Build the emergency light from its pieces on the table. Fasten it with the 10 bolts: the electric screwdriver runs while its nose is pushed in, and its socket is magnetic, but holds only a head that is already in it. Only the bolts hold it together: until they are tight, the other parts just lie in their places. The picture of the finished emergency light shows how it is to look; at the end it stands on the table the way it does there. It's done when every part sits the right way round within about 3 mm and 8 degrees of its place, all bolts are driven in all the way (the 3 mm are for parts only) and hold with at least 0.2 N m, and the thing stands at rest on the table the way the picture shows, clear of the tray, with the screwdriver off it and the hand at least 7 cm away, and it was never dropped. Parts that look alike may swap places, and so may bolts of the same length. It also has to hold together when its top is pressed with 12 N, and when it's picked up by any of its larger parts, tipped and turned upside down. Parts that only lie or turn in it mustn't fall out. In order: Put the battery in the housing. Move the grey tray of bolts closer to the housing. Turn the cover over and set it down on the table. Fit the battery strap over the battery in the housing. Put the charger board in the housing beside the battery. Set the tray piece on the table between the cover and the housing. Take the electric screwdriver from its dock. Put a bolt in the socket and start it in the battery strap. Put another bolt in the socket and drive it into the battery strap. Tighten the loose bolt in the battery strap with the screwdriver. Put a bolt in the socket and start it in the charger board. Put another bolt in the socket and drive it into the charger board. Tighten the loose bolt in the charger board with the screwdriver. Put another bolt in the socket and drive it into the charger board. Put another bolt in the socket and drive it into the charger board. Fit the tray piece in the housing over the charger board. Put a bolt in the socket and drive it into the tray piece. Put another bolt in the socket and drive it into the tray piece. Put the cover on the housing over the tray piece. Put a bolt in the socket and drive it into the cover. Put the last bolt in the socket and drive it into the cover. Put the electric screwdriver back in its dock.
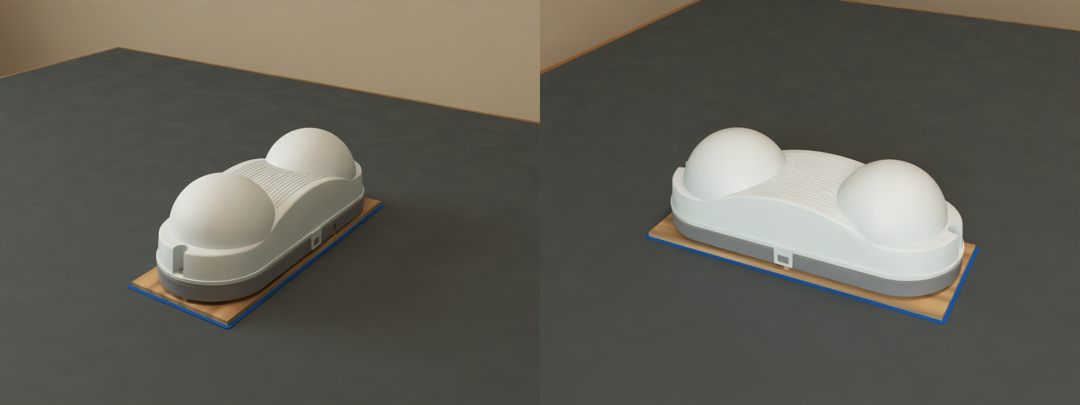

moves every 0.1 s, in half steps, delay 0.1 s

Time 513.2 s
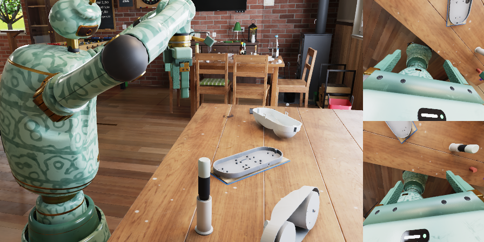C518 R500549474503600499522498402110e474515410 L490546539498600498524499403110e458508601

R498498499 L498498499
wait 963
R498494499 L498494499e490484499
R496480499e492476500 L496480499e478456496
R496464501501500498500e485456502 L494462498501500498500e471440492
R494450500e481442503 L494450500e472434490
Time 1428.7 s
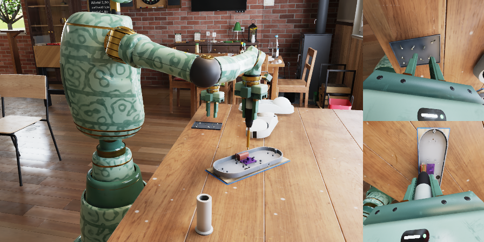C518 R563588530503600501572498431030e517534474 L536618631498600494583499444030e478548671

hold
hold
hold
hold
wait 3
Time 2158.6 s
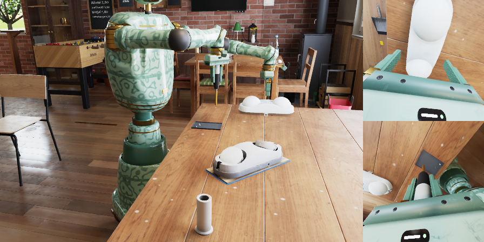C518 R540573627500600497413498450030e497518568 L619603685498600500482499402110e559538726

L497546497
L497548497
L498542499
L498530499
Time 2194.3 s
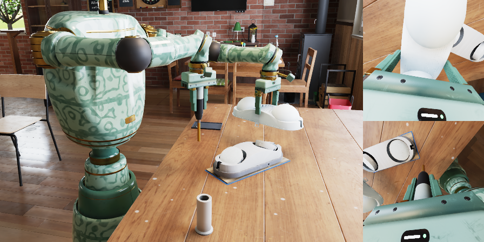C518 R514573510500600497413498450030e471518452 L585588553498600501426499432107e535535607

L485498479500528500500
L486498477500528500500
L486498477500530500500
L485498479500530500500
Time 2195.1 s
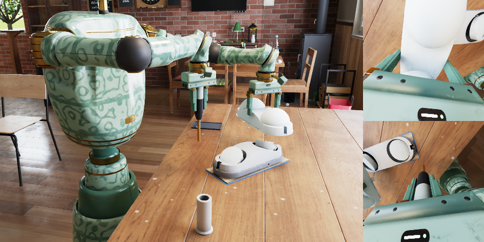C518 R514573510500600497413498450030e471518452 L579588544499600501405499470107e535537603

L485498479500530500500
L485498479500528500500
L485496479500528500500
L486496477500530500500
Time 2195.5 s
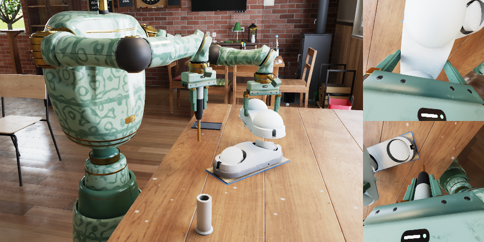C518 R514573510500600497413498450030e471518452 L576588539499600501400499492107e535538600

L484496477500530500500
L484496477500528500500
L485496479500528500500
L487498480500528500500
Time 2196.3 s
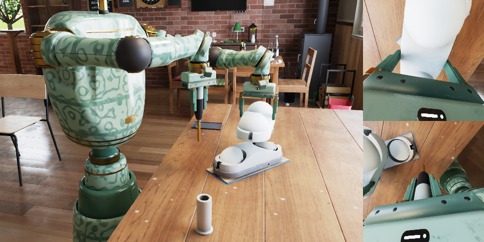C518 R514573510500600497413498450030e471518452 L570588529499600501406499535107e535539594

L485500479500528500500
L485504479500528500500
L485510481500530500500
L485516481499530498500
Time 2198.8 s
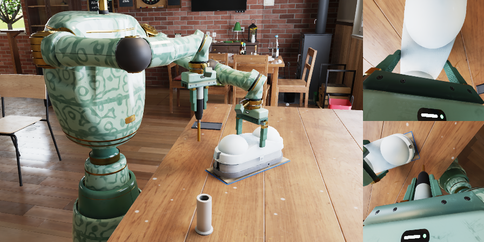C518 R514573510500600497413498450030e471518452 L561606517500600501443499582107e529551583

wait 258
L498498499
L496500499501500498500
L496502501
L498502501
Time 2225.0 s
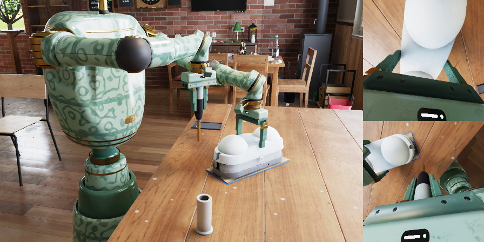C518 R514573510500600497413498450030e471518452 L561607517501600501443499582107e529551583

L499502502
hold
L498502499
L498502499
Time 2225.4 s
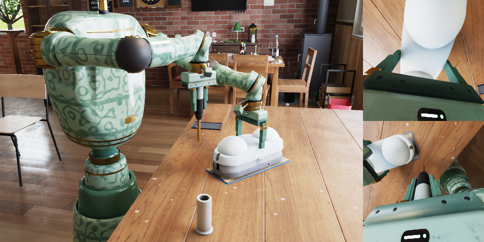C518 R514573510500600497413498450030e471518452 L561608517501600501443499582107e529551583

L499502502
L500502500
hold
L498500499
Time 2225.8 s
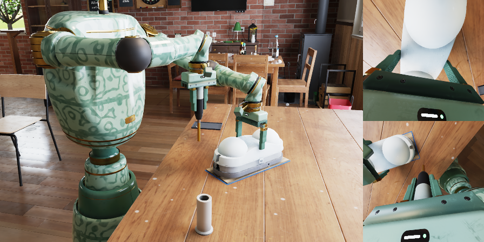C518 R514573510500600497413498450030e471518452 L561609517501600501443499582107e529552583

L498500501
hold
L499500502
L500500500
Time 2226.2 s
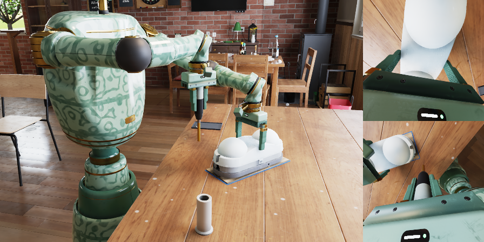C518 R514573510500600497413498450030e471518452 L561609517501600501443500582107e529552583

hold
L498498499
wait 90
L500498500
L500500500
L500502500
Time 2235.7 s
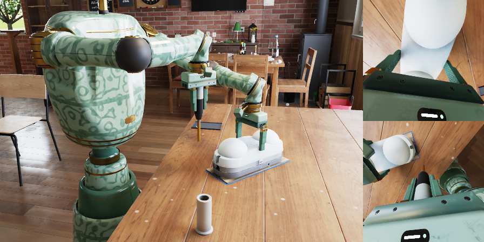C518 R514573510500600497413498450030e471518452 L561610517501600501443499582107e528552583

L498504501
L498506501
L498506501
L498504499500502500500
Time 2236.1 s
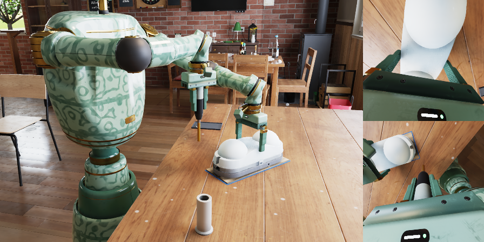C518 R514573510500600497413498450030e471518452 L561611517501600501443499582107e528553582

L498504499
L498504499
L500504500
L500504500
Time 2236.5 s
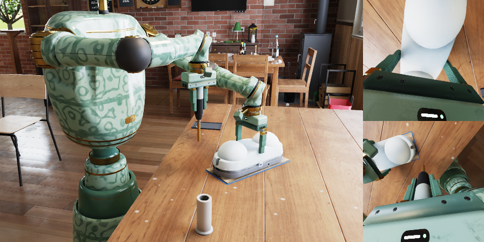C518 R514573510500600497413498450030e471518452 L561612517501600501444499583107e528553582

L500504500
L500504500
hold
L502498501
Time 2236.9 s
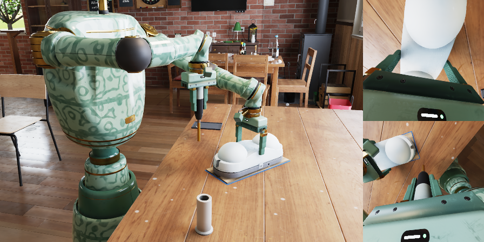C518 R514573510500600497413498450030e471518452 L561614517501600502444499583107e527554582

L499496502
L499498504
L498498501
hold
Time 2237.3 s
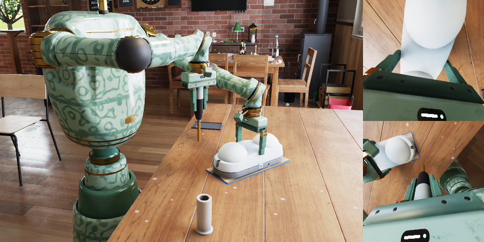C518 R514573510500600497413498450030e471518452 L561614517501600501444500583107e527554582

L496498499
L497498497
L499498498
L501498498
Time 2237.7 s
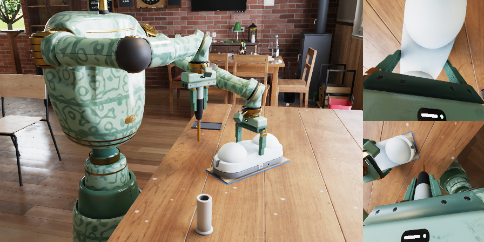C518 R514573510500600497413498450030e471518452 L561614517501600502444499583107e527554582

hold
L500498500
L499498502
hold
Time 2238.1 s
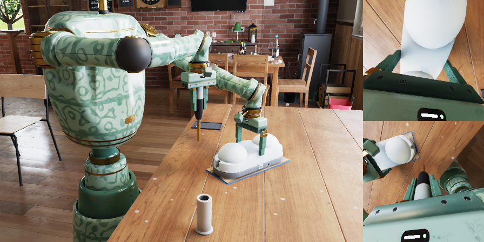C518 R514573510500600497413498450030e471518452 L561614517501600502444499583107e527554581

L498500499
L498502499
L498504499
L498504499498502499500
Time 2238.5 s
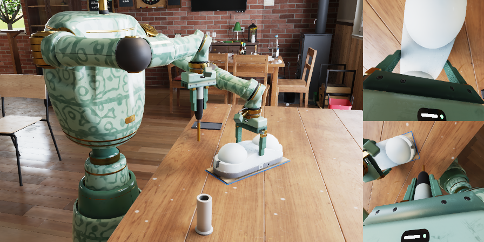C518 R514573510500600497413498450030e471518452 L561615517501600502443499582107e527554581

L498506499
hold
L498508499
L498510499
L498512499
L498514499
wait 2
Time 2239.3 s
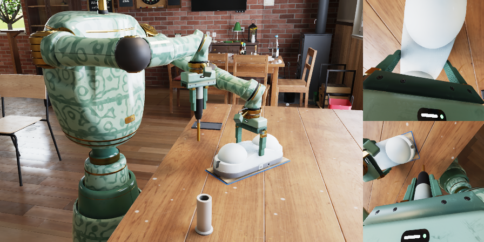C518 R514573510500600497413498450030e471518452 L561615517501600502443499582107e527554581

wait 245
L498512499
L498510499
L498508499498500499514
L498504499
L498502499
L500496500
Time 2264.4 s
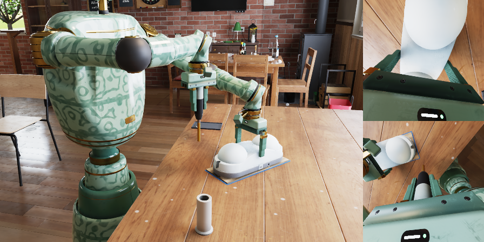C518 R514573510500600497413498450030e471518452 L561615517501600501443500582110e527554581

L499494502
L500490500
L500484500
L498474499
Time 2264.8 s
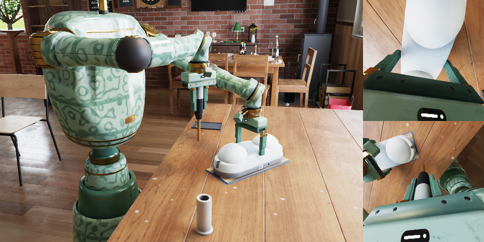C518 R514573510500600497413498450030e471518452 L561613517501600501444500583110e528554582

L498458499
L498442499
L498438501
L499446502
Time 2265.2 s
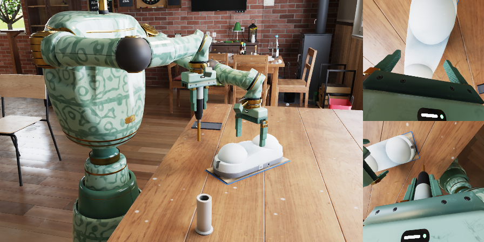C518 R514573510500600497413498450030e471518452 L561602517502600500443500582110e530549584

L499462502
L498482501
hold
hold
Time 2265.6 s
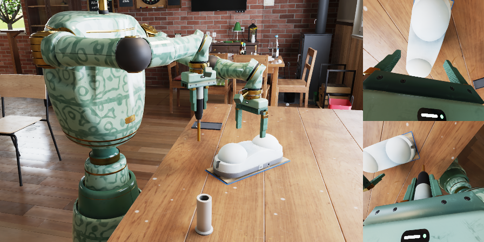C518 R514573510500600497413498450030e471518452 L561597517501600501443500583110e531547584

hold
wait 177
L498498499500500500460
R500496494501496498500 L489500501500496500460
R500496485503490497500 L477500502500492500460
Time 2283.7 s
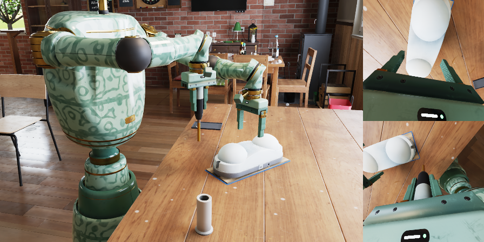C518 R514573510500600497413498450030e471518452 L561597517501600501443500582077e531547584

R502496471507482496500 L457502505500484500460
R503496461510474494500 L438504507499474502500
R503498453510470493500 L425504510499468504500
R504498449510468493500 L420504511499466504500
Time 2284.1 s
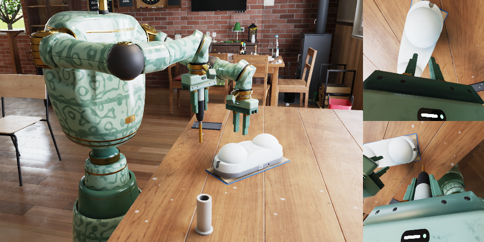C518 R515572503504600503422505437030e467521446 L551598518501600500432500573030e531548588

R502496447510466493500 L421504509499468504500
R502494447511466491500 L425506508499470504500
R502494449511466491500 L442506507499476504500
R502494447511466491500 L460504503499482504500
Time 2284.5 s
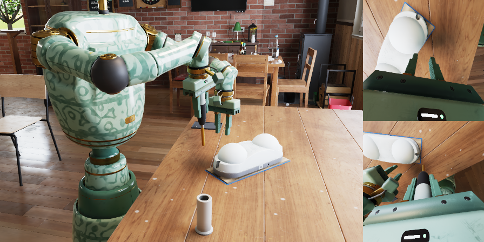C518 R516572490509599514444517419030e457529435 L534599520499600499416500554030e531550595

R502494447511466491500e465532476 L479502502499490502500
R502494447510466493500
R501494446512466493500
R500494448513466491500
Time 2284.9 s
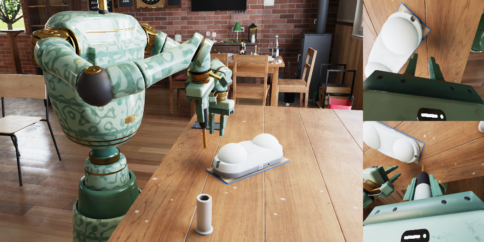C518 R517571480510597524464526410030e452534431 L531600520498600499413499550030e531550595

R502496449511466491500
R502494449511466491500
R500496448511466491500
R499496446511466491500
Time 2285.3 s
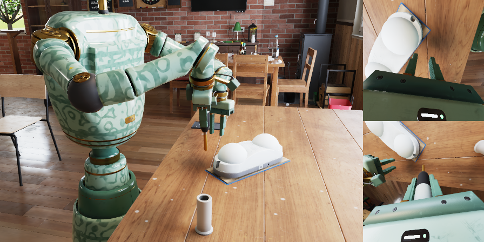C518 R517570468508593535490536407030e447537428 L531600520498600499414499550030e531550595

R499494446510466493500
R500492448510466493500
R500494448511466491500
R500494448511466491500
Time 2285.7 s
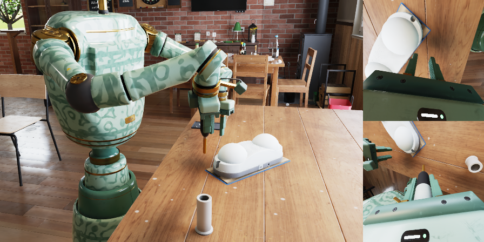C518 R517570457504589545516544412030e446537428 L531600520498600499414499550030e531550595

R501494446510466493500
R502492447510468493500
R502492449511468491500
R501492452509470490500
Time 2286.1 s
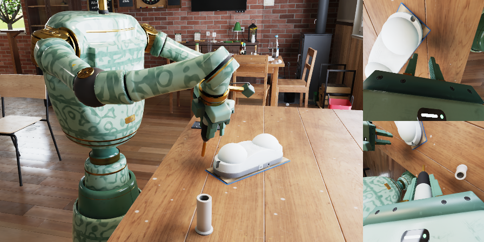C518 R518569445497585553540550423030e450534430 L531600520498600499414499550030e531550595

R499494460506476493500
R499496475503484497500
R499498487501492498500
hold
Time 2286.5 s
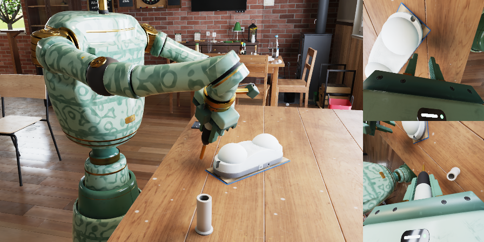C518 R518568437491582557554551433030e458528435 L531600520498600499414499550030e531550595

hold
R498496501500500500500
hold
hold
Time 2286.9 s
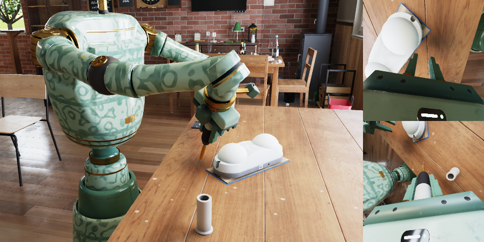C518 R518568437492582556554551433030e458528435 L531600520498600499414499550030e531550595

hold
R500498500
B500500501
B500501507
B500503518
B501505530
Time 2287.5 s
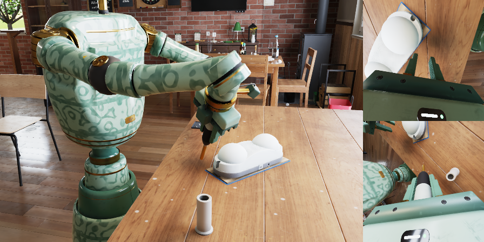C518 R519568438491582556555551434030e459528436 L532600521498600499413499550030e531550596

B501507541
B501509550
B501510559
B500511566
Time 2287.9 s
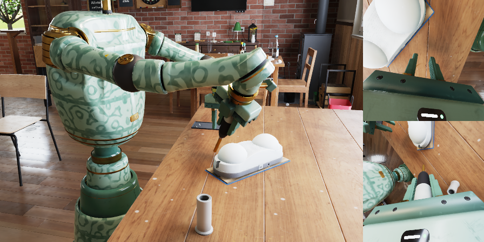C518 R533569453485582555562551441030e473528444 L536600537498600499408499539030e526550612

B500512572
B501513576
B501513579
B501513579
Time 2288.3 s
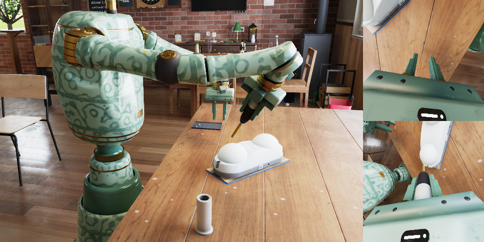C518 R555568489472582549574551457030e503528469 L538600571499600498401499516030e509550644

B501513579
B501512575
B501512569
B501511562
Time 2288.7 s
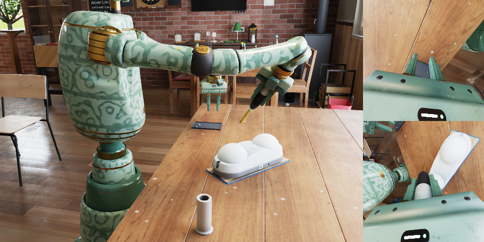C518 R569568527461582542582551475030e522528495 L533600603499600498400499493030e488550667

B500509555
B500507545
B501506536
B501504525
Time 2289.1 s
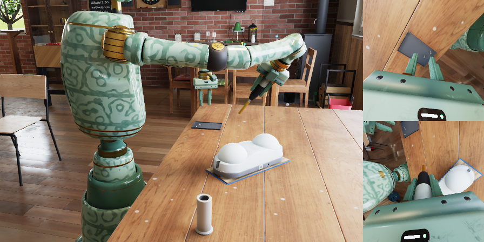C518 R572568551456582536585551487030e529528510 L526600622499600498402499479030e475550677

B500502513
hold
hold
hold
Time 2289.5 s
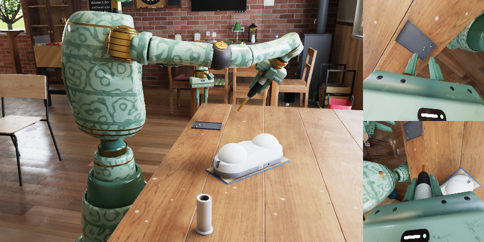C518 R572568560454582534585551491030e531528516 L523600628499600498403499474030e470550681

hold
hold
hold
hold
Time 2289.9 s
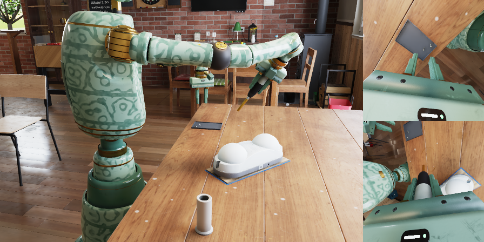C518 R572568559454582534585551491030e531528516 L523600628499600498403499474030e470550680

hold
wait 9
L498506499
L496518501
L493534502
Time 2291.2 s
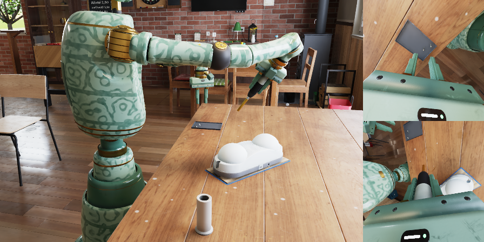C518 R572568559454582534585551491030e531528516 L523600628499600498403499474030e470550680

L493550502
L491560502
L490560499
L492548500
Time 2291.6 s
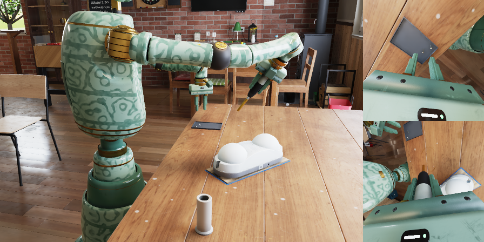C518 R572568559454582534585551491030e531528516 L522612628499600498403499474030e466557679

L496534501
L498518501
hold
hold
